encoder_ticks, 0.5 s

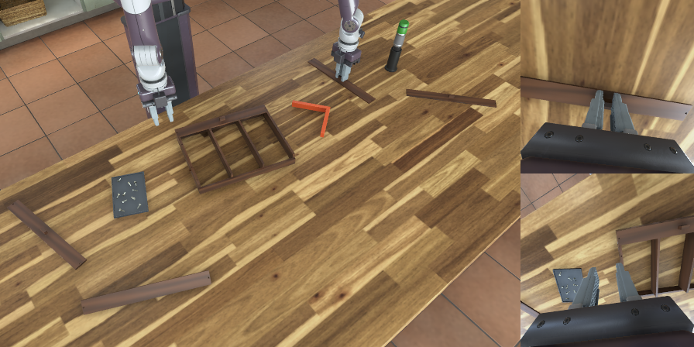R joints 15 46 30 103 21 1 -21, 368 -271 152, 0 1 -100, 26 97 1, 32. L joints 31 95 -5 71 0 19 -119, 441 418 19, 1 0 -100, 100 3 1, 17. Torso joints 870. Base. Camera 1257 -628 1022, -49 40 -77, 62 78 1
2222,2576,2389,3214,2281,2062,1811,32,2400,3126,1987,2856,2050,2267,688,17,870,0,0,2048

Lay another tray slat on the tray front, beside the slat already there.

2222,2577,2388,3215,2281,2061,1811,32,2398,3051,1997,2926,2049,2262,692,0,870,0,0,2048
